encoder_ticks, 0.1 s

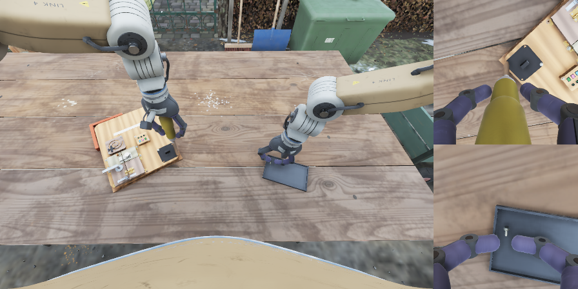R joints 91 24 -125 93 -48 -1 -97, 392 -196 17, 3 12 -99, -24 -96 -12, 12, tips 0 -14 130, 0 14 131. L joints 104 10 -112 85 -71 15 64, 421 140 152, -1 -1 -100, 18 98 -1, 32, tips 0 25 146, 0 -24 147. Torso joints 502. Base. Head 0 57. Camera 92 -1 598, 54 0 -84, 0 -100 0
3082,2317,627,3109,1505,2031,944,12,0,-14,130,0,14,131,3237,2165,769,3016,1241,2220,2776,32,0,25,146,0,-24,147,502,0,0,2048,2047,2696

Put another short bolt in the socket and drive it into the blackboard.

3082,2317,627,3109,1504,2031,944,11,0,-14,130,0,14,131,3235,2165,768,3016,1242,2219,2776,37,0,28,146,0,-27,147,502,0,0,2048,2047,2696
